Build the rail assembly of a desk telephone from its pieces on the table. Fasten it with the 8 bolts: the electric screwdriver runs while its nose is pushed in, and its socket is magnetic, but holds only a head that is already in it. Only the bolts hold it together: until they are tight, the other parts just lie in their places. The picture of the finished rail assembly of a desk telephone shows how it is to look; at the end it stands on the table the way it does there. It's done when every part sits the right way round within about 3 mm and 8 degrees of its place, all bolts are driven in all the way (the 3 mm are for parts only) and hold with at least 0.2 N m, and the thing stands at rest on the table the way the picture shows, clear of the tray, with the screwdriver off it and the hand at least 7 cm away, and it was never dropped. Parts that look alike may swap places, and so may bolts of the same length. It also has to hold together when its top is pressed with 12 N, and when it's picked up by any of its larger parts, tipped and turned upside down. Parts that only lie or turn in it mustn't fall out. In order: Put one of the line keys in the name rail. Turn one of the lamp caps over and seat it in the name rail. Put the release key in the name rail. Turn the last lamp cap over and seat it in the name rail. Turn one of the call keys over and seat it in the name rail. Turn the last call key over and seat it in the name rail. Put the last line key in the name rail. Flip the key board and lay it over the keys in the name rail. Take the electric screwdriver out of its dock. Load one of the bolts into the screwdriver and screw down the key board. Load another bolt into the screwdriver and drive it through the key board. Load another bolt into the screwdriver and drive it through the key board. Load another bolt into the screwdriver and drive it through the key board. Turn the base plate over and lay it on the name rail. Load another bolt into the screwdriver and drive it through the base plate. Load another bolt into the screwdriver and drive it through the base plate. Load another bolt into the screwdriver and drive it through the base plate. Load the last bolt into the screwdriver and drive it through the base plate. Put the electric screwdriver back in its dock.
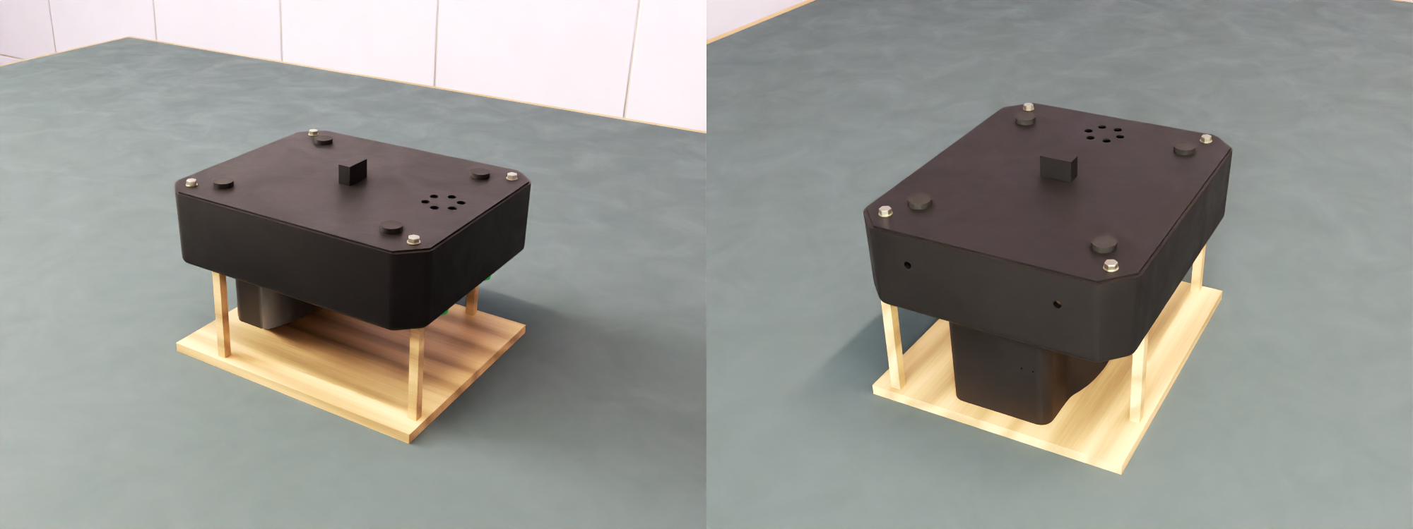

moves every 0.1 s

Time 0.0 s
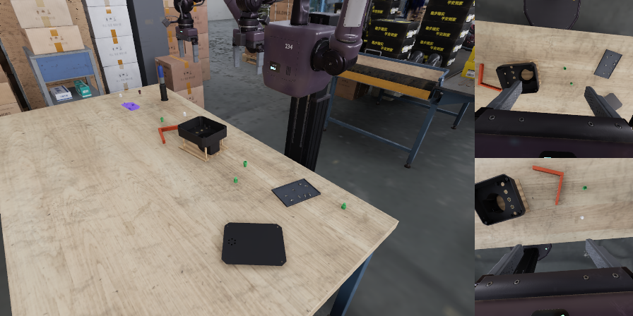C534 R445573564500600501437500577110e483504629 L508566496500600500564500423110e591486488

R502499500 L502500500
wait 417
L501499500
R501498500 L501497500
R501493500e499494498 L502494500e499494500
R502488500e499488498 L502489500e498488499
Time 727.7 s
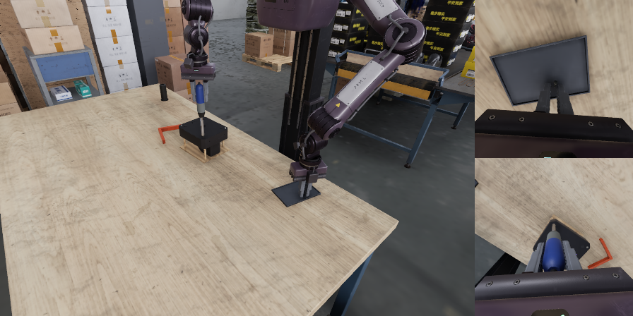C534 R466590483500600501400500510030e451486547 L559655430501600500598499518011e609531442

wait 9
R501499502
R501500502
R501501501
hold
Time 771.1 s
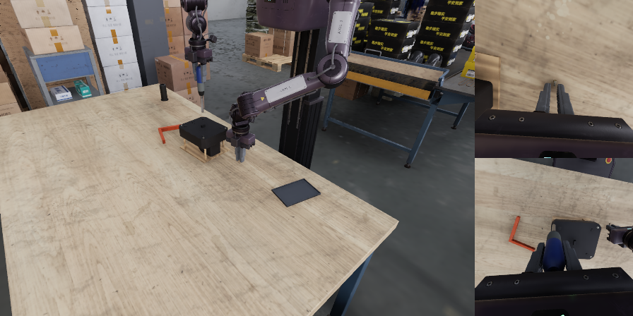C534 R461588532501600500581500442030e439478590 L504655482500600500581500441011e575557466

L502502500
L502503500
L501502500
L501501500
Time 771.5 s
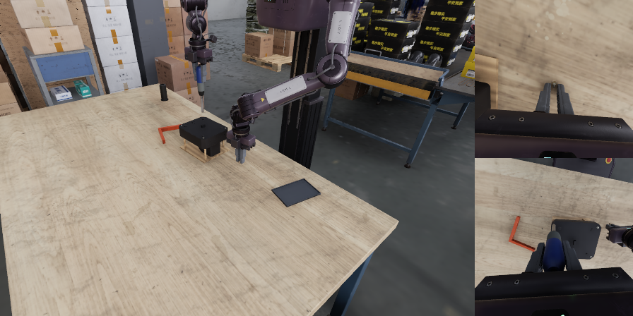C534 R461587532501600500581500442030e439478590 L504657482500600500581500441011e575558466

L501501500
L501502500
L501503500
L501499500
hold
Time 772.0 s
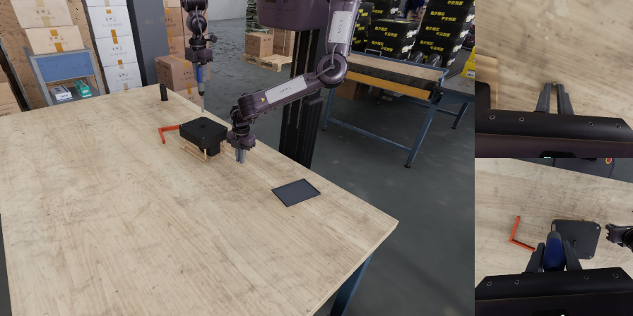C534 R461588532501600500581500442030e439478589 L504657482500600500581500441011e575558466

hold
hold
hold
hold
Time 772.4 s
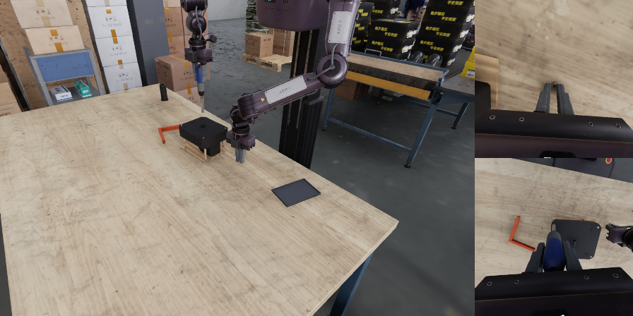C534 R461588532501600500581499442030e439478590 L504657482500600500581500441011e575558466

hold
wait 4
L501499500500500500497
L501500500500500500508
hold
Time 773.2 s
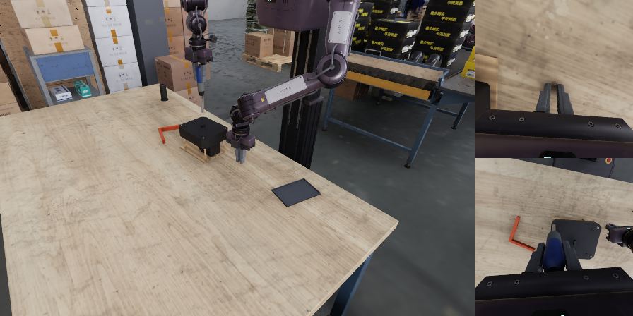C534 R461587532501600500581500442030e439478590 L504657482500600500581500441011e575558466

hold
L501499500500500500497
hold
L501500501500500500497
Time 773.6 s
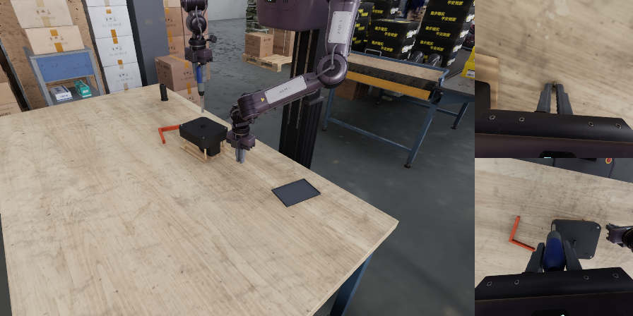C534 R461588532501600500581500442030e439478590 L504657482500600500581500441009e575558466

hold
hold
L502499500500500500497
hold
hold
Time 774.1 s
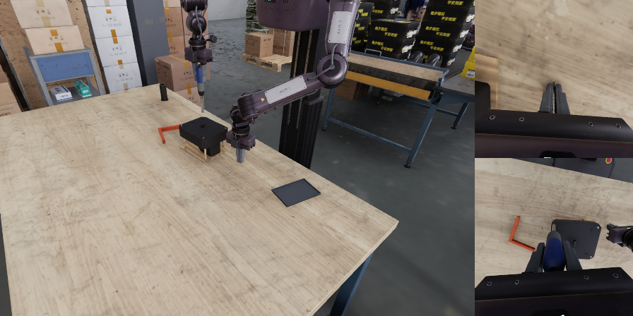C534 R461588532501600500581499442030e439478590 L504657482500600500581500441003e575558466

L501500500500500500508
hold
L500499500500500500508
hold
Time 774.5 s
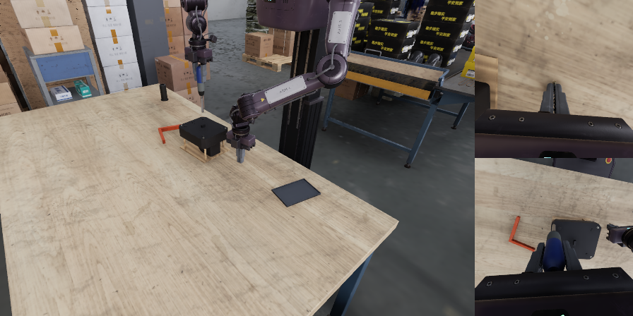C534 R461587532501600500581500442030e439478590 L504657482500600500581500441002e574558466

hold
hold
hold
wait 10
R502495500 L501497501
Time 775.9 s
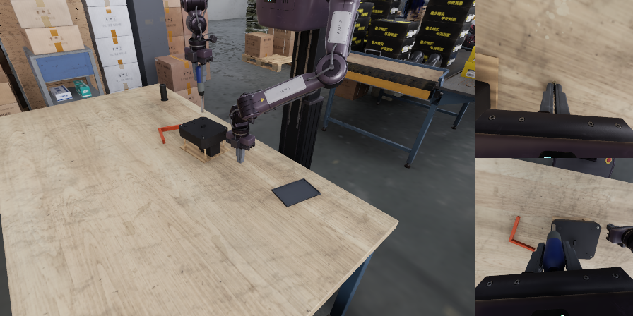C534 R461588532501600500581500442030e439478590 L504657482501600500581500441002e574558466

R504492499e500502501 L502494501
R510489494e499506497 L502488500501499501500
R518487489 L501482500502496502500
R529487481 L502480502505491505500
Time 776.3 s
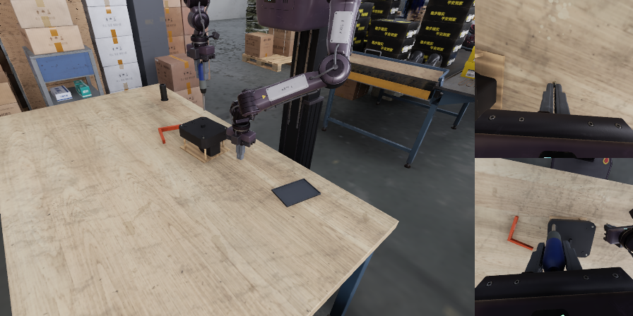C534 R465583530501600500581499442030e439478588 L504651483499600502582502444002e577557465

R538488474 L503481503509485508500
R543490469 L504483506513479510500
R546492467e513494446 L504485508517475511500
R545494468 L505486509521473511500
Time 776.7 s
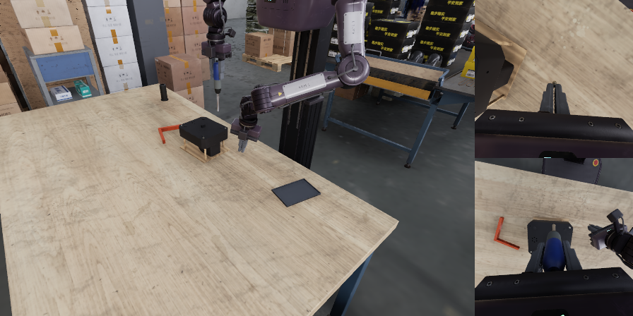C534 R483580517501600501581500442030e443477567 L505644485482597517594522473002e592558465

R542493471 L504486509523472511500e537496507
R541493473 L504486510523474509500
R539494474 L504486510524476507500
R534497477 L504486510526477506500
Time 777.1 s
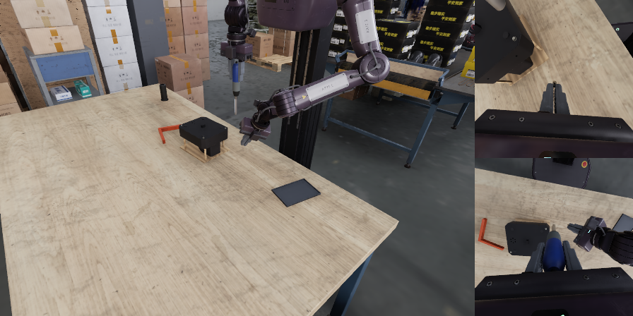C534 R501577503500600501581500442030e452477548 L507638489458582538591536523002e607556470

R527501482e519503473 L504485509528478505500
R517505489 L504485510530479503500
R508508495 L504485510532481502500
R503508500 L503486509529485501500
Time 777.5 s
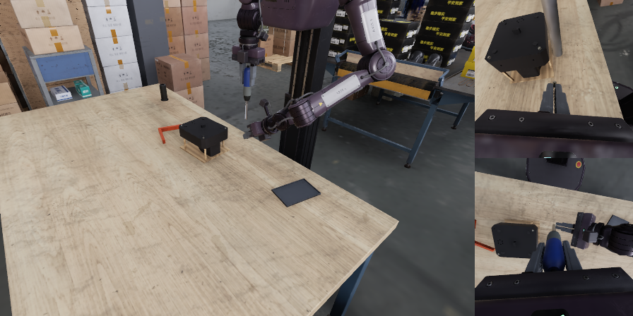C534 R510580497500600501581500442030e458480539 L509632493439558554574519564002e613556477

R500505501 L503488508524489501500
R499502501 L502492506516493501500
L502495504509496500500
L501497502504498500500
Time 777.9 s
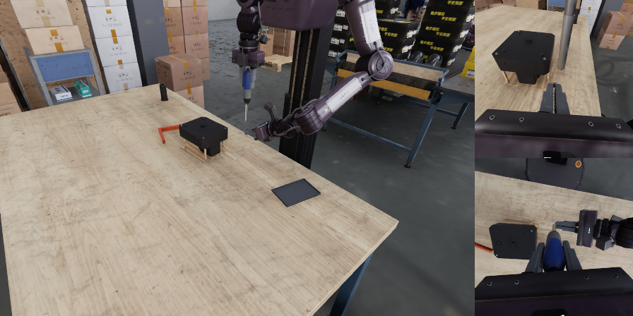C534 R510582497501600501581500442030e458481539 L510628495431542559566501576002e614557480

hold
L500500502500500500500
R500499502
hold
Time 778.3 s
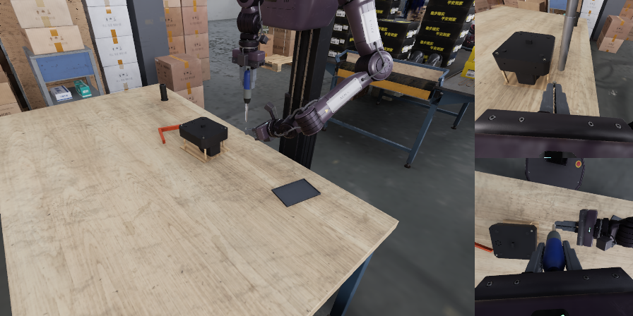C534 R510582497501600501581500442030e458481538 L510628495431541559565500576002e614557481

L501499501500500500490
hold
hold
hold
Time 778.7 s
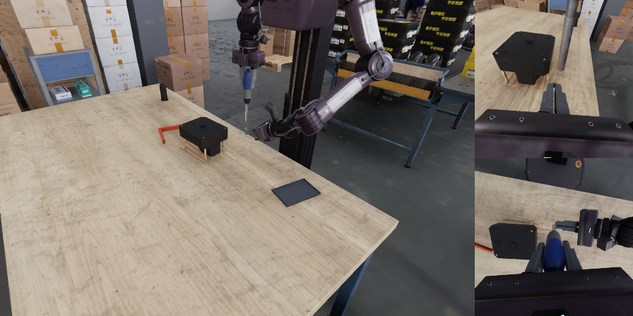C534 R510582497501600501581500442030e458481538 L510628495431541559565500576002e614557481

hold
hold
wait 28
L500498502
L500495504
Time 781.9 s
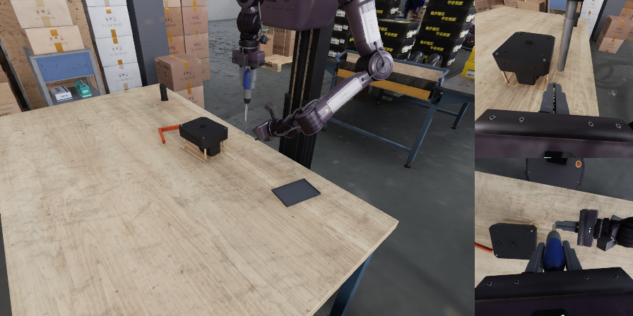C534 R510582497501600501581500442030e458481538 L510627495431541559565500576002e614557481

R500498502 L500493506499501500500
L500490506
L500489506
L500491505
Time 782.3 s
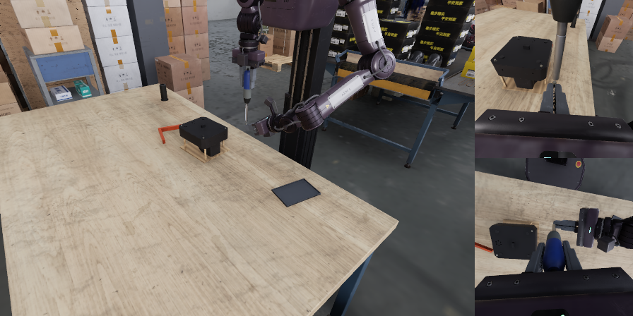C534 R510581497501600501581500442030e458481539 L510623497431542560566500575002e616556482

L500492502
L500494501
L500496501
L501498501
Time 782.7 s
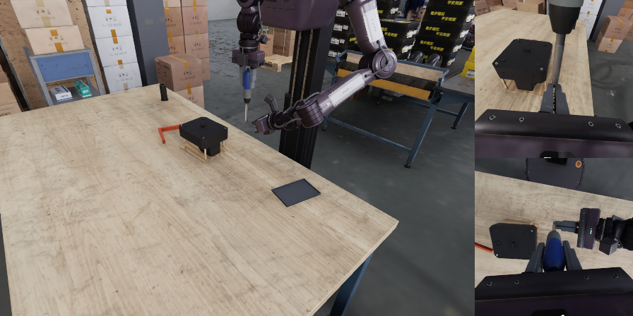C534 R510581497501600500581500442030e458481539 L510621497431542560566500575002e617556482

L502498501
L502498500501500501500
L501498500502500503500
L500498501505500507500
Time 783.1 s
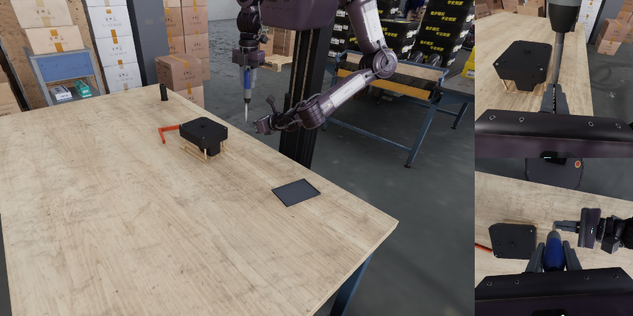C534 R510581497501600500581499442030e458481539 L510621497430538561566500575002e617556482

L499498502508500509500
L498498503508500509500
R500500502500498501500 L498498503507500508500
R501500501500493501500 L499497502
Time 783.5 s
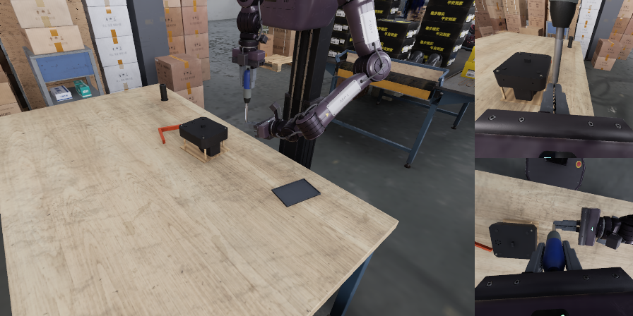C534 R510581497501600500583500444030e458480539 L510621497426522564565500576002e612558481

R501500501500488500500
R501500502500484500500
R501500502500482500500 L500498502
R501500502500482500500
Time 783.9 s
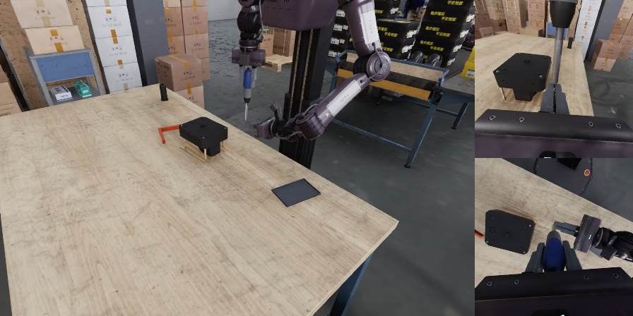C534 R510581497500600501594500465030e459479538 L510621497426522564565500576001e612558481

R501501501499482500500
R501501501499481500500
R501500501500482499500
R501500502500482499500
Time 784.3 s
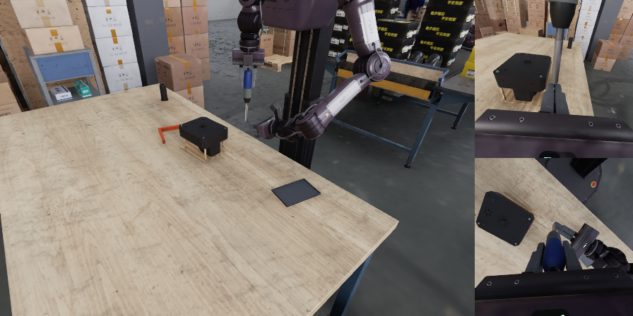C534 R510581497500600501600500492030e460477537 L510621497426522564566500576001e612558481

R501500502499482500500e504493499
R501500501499482500500
R501500501500482499500
R501499501500482499500
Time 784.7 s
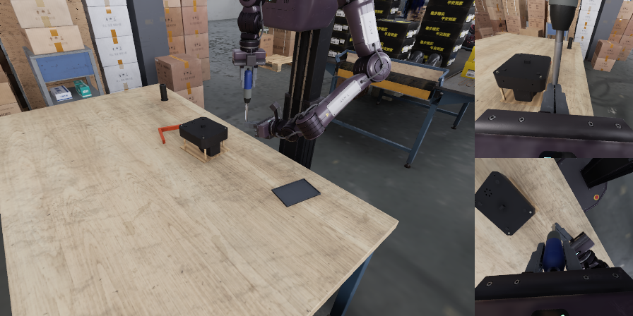C534 R510581497500600501598500520030e461474537 L510620497426522564566500576001e613558481

R501499501499482500500
R501499501499484500500
R501499501500489499500
R501499502500498499500
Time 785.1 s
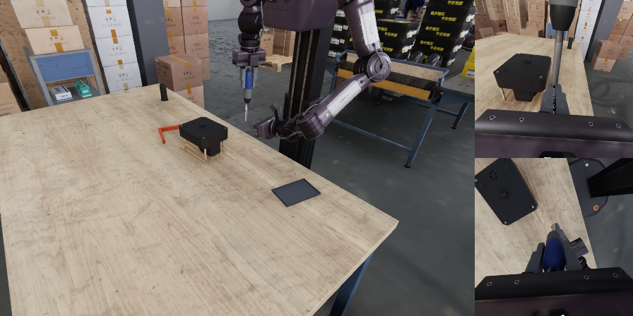C534 R510581497500600501592500539030e463472536 L510620497426522564566500576002e612558481

R501499502499505500500 L500499502
hold
R500499501500502499500 L500498501
hold
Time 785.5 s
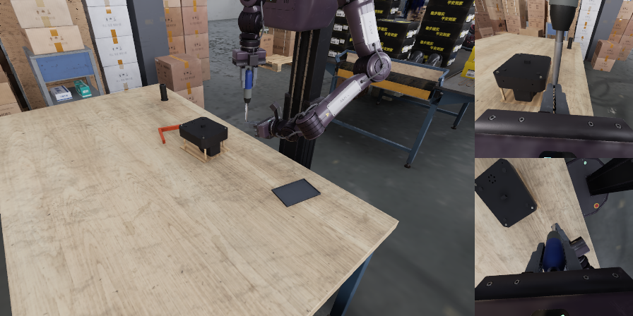C534 R510581497500600501594500535030e462472536 L510620497426522564566500575002e613558481

hold
R501500502
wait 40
L500499502500500501515
L500499502500500501507
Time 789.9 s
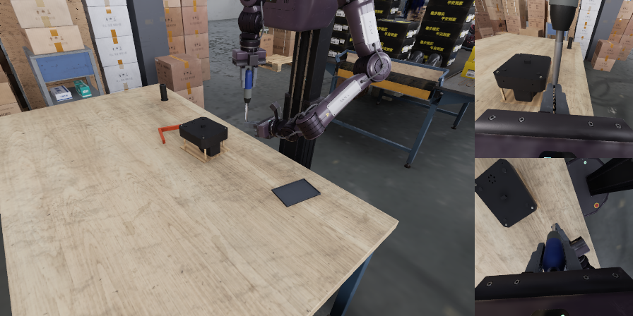C534 R510581497500600501594500534030e462472536 L510620497426522564566501575002e613558481

hold
hold
hold
hold
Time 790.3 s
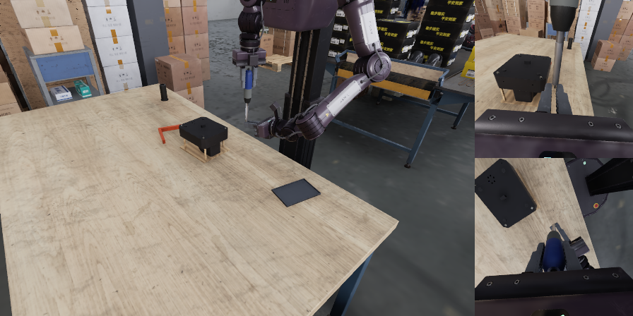C534 R510581497500600502594499534030e462473536 L509620497426521564566501575007e612558481

L501500501
L503501499
R499498502 L506503496
R498497502 L508504494
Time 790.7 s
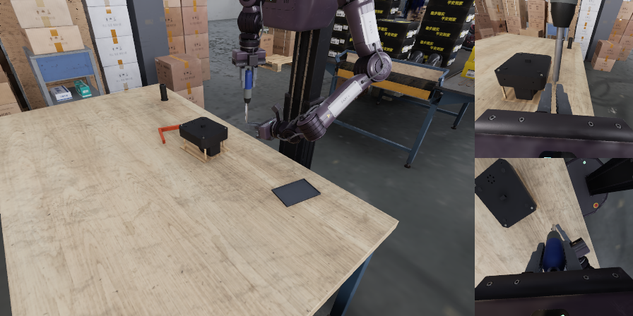C534 R510581497500600501594499534030e462473537 L511621496426521564566501576007e613558480

R495496505 L508503495
R488496510500499500500 L506502497
R478496518 L504501499
R468498525499499500500e481491528
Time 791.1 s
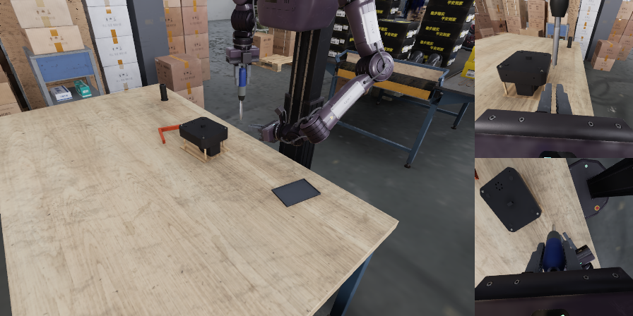C534 R502580502500600501594499535030e458471542 L514622494426521564566501575007e613558479

R463499529499498500500
R461500531500498500500
R461501530501498500500
R460502529
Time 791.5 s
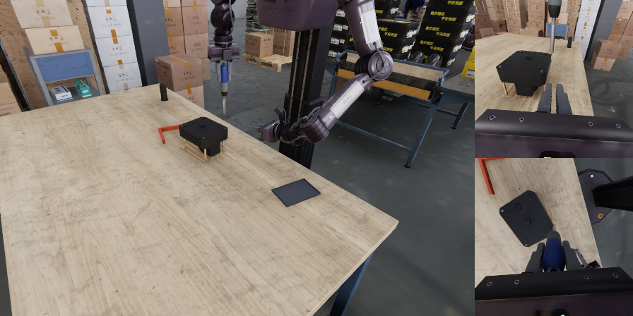C534 R485581515501600501592499538030e448468559 L513622494426521564566501575007e613557479

R458502530500498501500
R457503532e484508551
R460504530500499500500e484520553 L500499501
R467506526500499500500e488525546
